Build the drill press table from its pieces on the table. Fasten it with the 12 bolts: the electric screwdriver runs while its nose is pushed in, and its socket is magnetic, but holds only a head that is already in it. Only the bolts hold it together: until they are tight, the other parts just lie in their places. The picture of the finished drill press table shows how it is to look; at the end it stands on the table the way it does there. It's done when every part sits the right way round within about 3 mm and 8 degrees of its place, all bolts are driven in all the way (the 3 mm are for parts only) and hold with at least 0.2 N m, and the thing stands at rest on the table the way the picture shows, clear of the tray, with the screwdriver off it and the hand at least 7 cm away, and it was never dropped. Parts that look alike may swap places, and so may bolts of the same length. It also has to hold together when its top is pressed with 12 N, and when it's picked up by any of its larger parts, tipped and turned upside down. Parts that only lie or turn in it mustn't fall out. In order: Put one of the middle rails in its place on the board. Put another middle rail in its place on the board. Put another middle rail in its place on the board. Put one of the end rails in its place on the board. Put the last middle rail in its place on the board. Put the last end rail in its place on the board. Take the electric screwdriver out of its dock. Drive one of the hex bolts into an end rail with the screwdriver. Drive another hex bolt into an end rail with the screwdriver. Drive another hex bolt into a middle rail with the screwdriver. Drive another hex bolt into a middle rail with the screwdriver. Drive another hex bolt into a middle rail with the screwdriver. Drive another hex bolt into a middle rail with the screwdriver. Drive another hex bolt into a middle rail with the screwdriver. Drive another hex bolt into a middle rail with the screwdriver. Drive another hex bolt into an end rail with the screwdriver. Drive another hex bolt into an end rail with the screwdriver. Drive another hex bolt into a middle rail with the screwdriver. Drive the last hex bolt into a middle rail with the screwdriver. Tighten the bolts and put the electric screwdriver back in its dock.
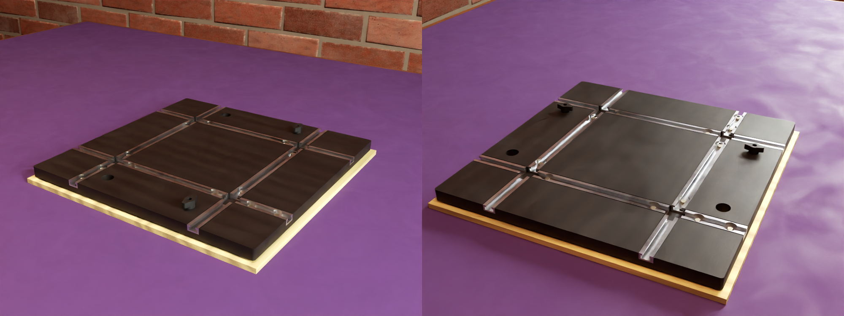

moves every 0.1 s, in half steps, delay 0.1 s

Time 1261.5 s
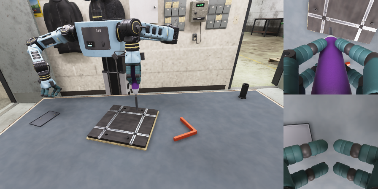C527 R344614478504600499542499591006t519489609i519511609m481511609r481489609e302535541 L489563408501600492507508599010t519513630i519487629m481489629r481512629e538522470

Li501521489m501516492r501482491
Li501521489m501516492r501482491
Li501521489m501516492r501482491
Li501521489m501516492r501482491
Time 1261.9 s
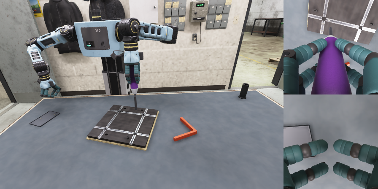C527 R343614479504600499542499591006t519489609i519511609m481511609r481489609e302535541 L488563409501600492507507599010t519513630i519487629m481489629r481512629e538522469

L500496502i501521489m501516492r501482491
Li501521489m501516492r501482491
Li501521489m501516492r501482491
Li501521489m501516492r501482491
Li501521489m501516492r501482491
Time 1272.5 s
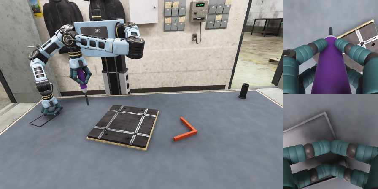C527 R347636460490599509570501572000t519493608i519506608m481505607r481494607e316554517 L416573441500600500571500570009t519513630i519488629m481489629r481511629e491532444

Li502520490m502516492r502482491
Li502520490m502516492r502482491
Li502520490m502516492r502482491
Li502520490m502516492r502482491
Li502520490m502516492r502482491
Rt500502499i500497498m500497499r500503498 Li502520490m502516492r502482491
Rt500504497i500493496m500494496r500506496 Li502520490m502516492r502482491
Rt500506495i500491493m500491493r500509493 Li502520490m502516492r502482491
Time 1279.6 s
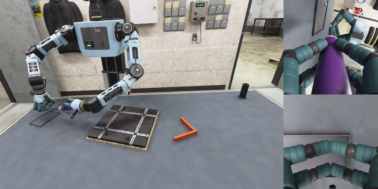C527 R337628459488599504536500593000t519494607i519505607m481505607r481494608e310547521 L382614441410526535469406489009t519512630i519488629m481490629r481511629e487574470

Li502520490m502517491r502482491
Li502520490m502517491r502482491
Li502520490m502517491r502482491
Li502520490m502517491r502482491
Li502520490m502517491r502482491
Li502520490m502517491r502482491
Li502520490m502517491r502482491
Li502520490m502517491r502482491
Li502520490m502517491r502482491
Li502520490m502517491r502482491
Lt499490496i502520490m502517491r502482491
Li502520490m502517491r502482491
Li502520490m502517491r502482491
Li502520490m502517491r502482491
Li502520490m502517491r502482491
Li502520490m502517491r502482491
Li502520490m502517491r502482491
Li502520490m502517491r502482491
Li502520490m503517491r502482491
Li502520490m503517491r503482491
Li503520490m503517491r503482491
Li503520490m503517491r503482491
Li503520490m503517491r503482491
Li503520490m503517491r503482491
Li503520490m503517491r503482491
Li503520490m503517491r503482491
Li503520490m503517491r503482491
Li503520490m503517491r503482491
Li503520490m503517491r503482491
Li503520490m503517491r503482491
Li503520490m503517491r503482491
Li503520490m503517491r503482491
Li503520490m503517491r503482491
Li503520490m503517491r503482491
Li503520490m503517491r503482491
Li503520490m503517491r503482491
Li503520490m503517491r503482491
Li503520490m503517491r503482491
Lt498490496i503520490m503517491r503482491
Li503520490m503517491r503482491
Li503520490m503517491r503482491
Li503520490m503518491r503483491
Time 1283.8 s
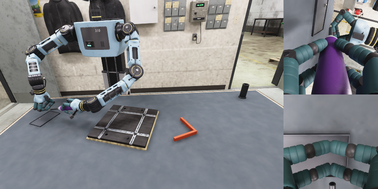C527 R337628459488599504536500593000t519494607i519505607m481505607r481494608e310547521 L381614441410526535469406489009t519513630i519488629m481490629r481511629e487574470

Li503520490m503518491r503483491
Li503520490m503518491r503483491
Li503520490m503518491r503483491
Li503520490m503518490r503483491
Li503520490m503518490r503483491
Li503520490m503518490r503483491
Li503520490m503518491r503483491
Li503520490m503518491r503483491
Li503520490m503518491r503483491
Li503520490m503518491r503483491
Li503520490m503518491r503483491
Li503520490m503518491r503483491
Li503520490m503518490r503483491
Li503520490m503518490r503483491
Li503520490m503518490r503483491
Li503520490m503518491r503483491
Li503520490m503518491r503483491
Li503520490m503518491r503483491
Li503520490m503518490r503483491
Li503520490m503518490r503483491
Li503520490m503518490r503483491
Li503520490m503518491r503483492
Li503520490m503518491r503483492
Li503520490m503518491r503483492
Li503520490m503518490r503483491
Li503520490m503518490r503483491
Li503520490m503518491r503483491
Li503520490m503518491r503483491
L502498500495502503500i503520490m503518490r503483491
L502498500487504505500i503520490m503518490r503483491
L502498502476508509500i503520490m503518491r503483492
L502498502463510513500i503520490m503518491r503483492
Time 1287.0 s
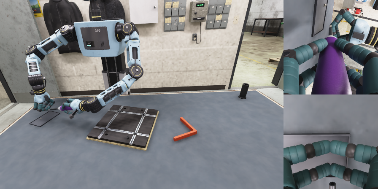C527 R337628459488599504536500593000t519494607i519505607m481505607r481494608e310547521 L381614441410525535470405491009t519513630i519488629m481490629r481511629e486574470

L502498502458512516500i503520490m503518490r503483491
L500498502462510515500i503520490m503518490r503483491
L500496500473508511500i503520490m503518490r503483491
Li503520490m503518490r503483491
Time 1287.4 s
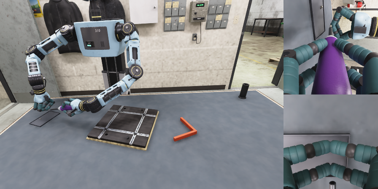C527 R337628459488599504536500593000t519494607i519505607m481505607r481494608e310547521 L381614441410526535477404513009t519513630i519488629m481490629r481511629e486575471

Li503520490m503518491r503483492
L502498502i503520490m503518491r503483492
Li503520490m503518490r503483491
Li503520490m503518490r503483491
Li503520490m503518490r503483491
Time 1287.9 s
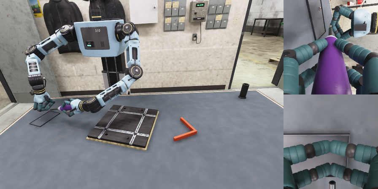C527 R337628459488599504536500593000t519494607i519505607m481505607r481494608e310547521 L381614441410526535480404520009t519513630i519488629m481490629r481511629e486575471

Li503520490m503518491r503483492
Li503520490m503518491r503483492
Li503520490m503518491r503483492
Li503520490m503518490r503483491
Li503520490m503518490r503483491
Li503520490m503518490r503483491
Li503520490m503518491r503483492
Li503520490m503518491r503483492
Li503520490m503518491r503483492
Li503520490m503518490r503483491
Li503520490m503518490r503483491
Li503520490m503518490r503483491
Li503520490m503518491r503483492
Li503520490m503518491r503483492
Li503520490m503518491r503483492
Li503520490m503518490r503483491
Li503520490m503518490r503483491
Li503520490m503518490r503483491
Li503520490m503518491r503483492
Li503520490m503518491r503483492
Li503520490m503518491r503483492
Li503520490m503518490r503483491
Li503520490m503518490r503483491
Li503520490m503518490r503483491
Li503520490m503518491r503483492
Li503520490m503518491r503483492
Li503520490m503518491r503483492
Li503520490m503518490r503483491
Li503520490m503518490r503483491
Li503520490m503518490r503483491
Li503520490m503518491r503483492
Li503520490m503518491r503483492
Li503520490m503518491r503483492
Li503520490m503518490r503483491
Li503520490m503518490r503483491
Li503520490m503518490r503483491
Li503520490m503518491r503483492
Li503520490m503518491r503483492
Li503520490m503518491r503483492
Li503520490m503518490r503483491
Li503520490m503518490r503483491
Li503520490m503518490r503483491
Li503520490m503518491r503483492
Li503520490m503518491r503483492
Li503520490m503518491r503483492
Li503520490m503518490r503483491
Li503520490m503518490r503483491
Li503520490m503518490r503483491
Li503520490m503518491r503483492
Li503520490m503518491r503483492
Li503520490m503518491r503483492
Li503520490m503518490r503483491
Li503520490m503518490r503483491
Li503520490m503518490r503483491
Li503520490m503518491r503483492
Li503520490m503518491r503483492
Li503520490m503518491r503483492
Li503520490m503518490r503483491
Li503520490m503518490r503483491
Li503520490m503518490r503483491
Li503520490m503518491r503483492
Li503520490m503518491r503483492
Li503520490m503518491r503483492
R504498501500498500500 Li503520490m503518490r503483491
R510496500502494500500 Li503520490m503518490r503483491
R516494499504492499500 Li503520490m503518490r503483491
R519494498504492499500 Li503520490m503518491r503483492
R519494498505492497500 Li503520490m503518491r503483492
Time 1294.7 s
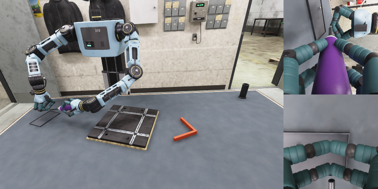C527 R338627459488599505534499594000t519494607i519505607m481505607r481494608e311547520 L381614441410526535480404520009t519513630i519488629m481490629r481511629e486575471

R515496497502496498500 Li503520490m503518491r503483492
R511496498 Li503520490m503518490r503483491
Li503520490m503518490r503483491
R506498501 Li503520490m503518490r503483491
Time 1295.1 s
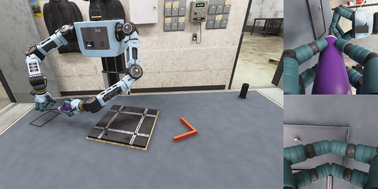C527 R340627459489599506531497595000t519494607i519505607m481505607r481494608e312548519 L381614441410526535480404520009t519513630i519488629m481490629r481511629e486575471

R506498501 Li503520490m503518491r503483492
R506498501 Li503520490m503518491r503483492
Li503520490m503518491r503483492
R504498501 Li503520490m503518490r503483491
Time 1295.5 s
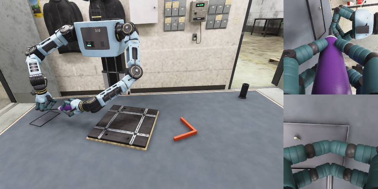C527 R341627459489599506531497595000t519494607i519505607m481505607r481494608e312548518 L381614441410526535480404520009t519513630i519488629m481490629r481511629e486575471

R504498501 Li503520490m503518490r503483491
Li503520490m503518490r503483491
R502498500 Li503520490m503518491r503483492
Li503520490m503518491r503483492
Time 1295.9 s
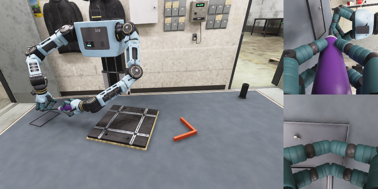C527 R341627458489599506531497595000t519494607i519505607m481505607r481494608e312548518 L381614441410526535480404520009t519513630i519488629m481490629r481511629e486575471

Li503520490m503518491r503483492
Li503520490m503518490r503483491
Li503520490m503518490r503483491
Li503520490m503518491r503483492
Li503520490m503518491r503483492
Li503520490m503518491r503483492
Li503520490m503518490r503483491
Li503520490m503518490r503483491
Li503520490m503518491r503483492
Li503520490m503518491r503483492
Li503520490m503518491r503483492
Li503520490m503518490r503483491
Li503520490m503518490r503483491
Li503520490m503518491r503483492
Li503520490m503518491r503483492
Li503520490m503518491r503483492
Li503520490m503518490r503483491
Li503520490m503518490r503483491
Li503520490m503518491r503483492
Li503520490m503518491r503483492
Li503520490m503518491r503483492
Li503520490m503518490r503483491
Li503520490m503518490r503483491
Li503520490m503518491r503483492
Li503520490m503518491r503483492
Ri500492494m500492494r500509493 Li503520490m503518491r503483492
Rt500504498i500494496m500494496r500507495 Li503520490m503518491r503483492
Rt500503498i500496497m500495497r500505496 Li503520490m503518490r503483491
R504496501t500503499i500496498m500496498r500504497 Li503520490m503518490r503483491
Rt500502499i500497498m500497498 Li503520490m503518491r503483492
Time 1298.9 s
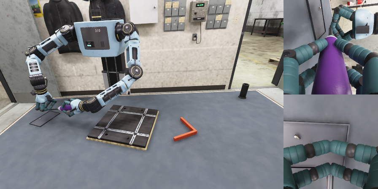C527 R341627458489599506531497595000t519494608i519505607m481505607r481494608e312548518 L381614441410526535480404520009t519513630i519488629m481490629r481511629e486575471

R500498502i500497498m500497498r500503498 Li503520490m503518491r503483492
R497500504i500497498m500497498 Li503520490m503518491r503483492
R493502505 Li503520490m503518491r503483492
R491502504t500502499 Li503520490m503518490r503483491
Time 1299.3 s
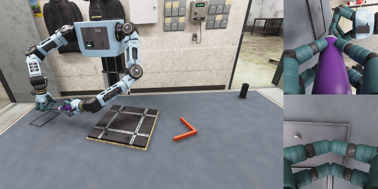C527 R341626458489599506531497595000t519494608i519506608m481505608r481494608e312548518 L381614441410526535480404520009t519513630i519488629m481490629r481511629e486575471

R489502506i500497499m500498499 Li503520490m503518490r503483491
R487502505r500503499 Li503520490m503518490r503483491
R487502505 Li503520490m503518491r503483492
R487502503i500497498 Li503520490m503518491r503483492
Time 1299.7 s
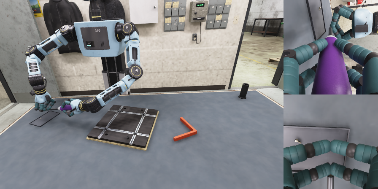C527 R339627459489599506531497595000t519494609i519506608m481505608r481495608e311548519 L381614441410526535480404520009t519513630i519488629m481490629r481511629e486575471

R489502504 Li503520490m503518491r503483492
R491502502 Li503520490m503518490r503483491
Li503520490m503518490r503483491
R498500502 Li503520490m503518490r503483491
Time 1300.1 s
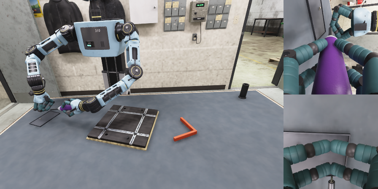C527 R337628459489599506531497595000t519494609i519506608m481505608r481495608e311547520 L381614441410526535480404520009t519513630i519488629m481490629r481511629e486575471

Li503520490m503518491r503483492
Li503520490m503518491r503483492
Li503520490m503518491r503483492
Li503520490m503518490r503483491
Li503520490m503518490r503483491
Li503520490m503518490r503483491
Li503520490m503518491r503483492
Li503520490m503518491r503483492
Li503520490m503518491r503483492
Li503520490m503518490r503483491
Li503520490m503518490r503483491
Li503520490m503518490r503483491
Li503520490m503518491r503483492
Li503520490m503518491r503483492
Li503520490m503518491r503483492
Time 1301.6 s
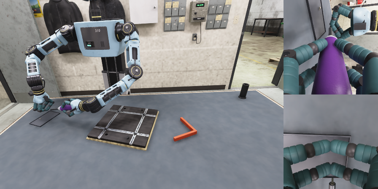C527 R336628459489599506531497595000t519494609i519506608m481505608r481495608e311547520 L381614441410526535480404520009t519513630i519488629m481490629r481511629e486575471

Li503520490m503518490r503483491
Li503520490m503518490r503483491
Li503520490m503518491r503483492
Li503520490m503518491r503483492
Li503520490m503518491r503483492
Li503520490m503518490r503483491
Li503520490m503518490r503483491
Li503520490m503518491r503483492
Li503520490m503518491r503483492
Li503520490m503518491r503483492
Li503520490m503518490r503483491
Li503520490m503518490r503483491
Li503520490m503518491r503483492
Li503520490m503518491r503483492
Li503520490m503518491r503483492
Li503520490m503518490r503483491
Li503520490m503518490r503483491
Li503520490m503518490r503483491
Li503520490m503518491r503483492
Li503520490m503518491r503483492
Li503520490m503518491r503483492
Li503520490m503518490r503483491
Li503520490m503518490r503483491
